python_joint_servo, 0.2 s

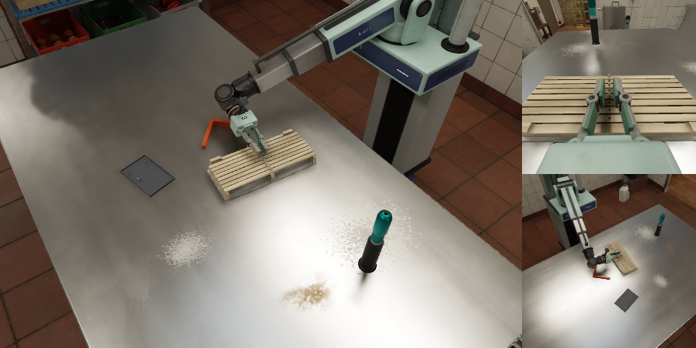R joints 14 70 101 101 80 -94 67, 679 80 72, 12 98 -15, 99 -11 3, 13. Torso joints 605. Base. Camera 1202 821 987, -38 -54 -75, -82 58 0
arm.servo_j([0.236, 1.219, 0.101, 0.101, 1.392, -1.633, 1.173])
arm.gripper.move(0.013)
torso.move(0.605)
base.move(0.000, 0.000, 0.000)

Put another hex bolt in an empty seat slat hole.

arm.servo_j([0.239, 1.238, 0.100, 0.100, 1.392, -1.638, 1.191])
